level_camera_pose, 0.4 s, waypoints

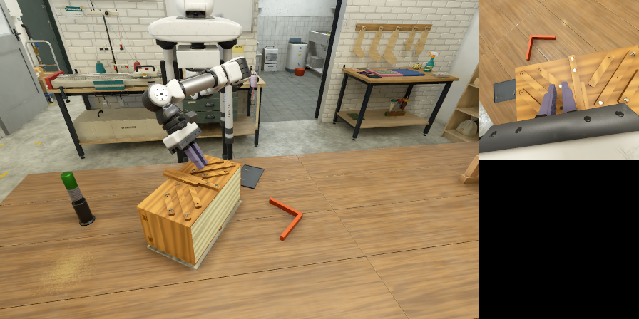R -108 402 606, 52 83 -20, -36 0 -93, 12. Base. Camera 1380, 1 54 84, 100 -2 0
R473600402552583480464500407012 B500500500

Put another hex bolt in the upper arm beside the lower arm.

R473571401
